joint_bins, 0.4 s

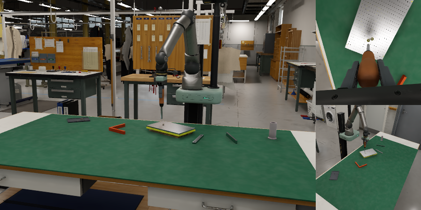R joints 0 25 -20 118 14 40 61, 459 -132 217, 0 1 -100, 100 0 0, 34. Torso joints 575. Base. Camera 2297 287 532, -95 -23 -20, -24 97 1

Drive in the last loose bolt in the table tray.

127 130 129 128 129 127 129 1 128 128 128 128
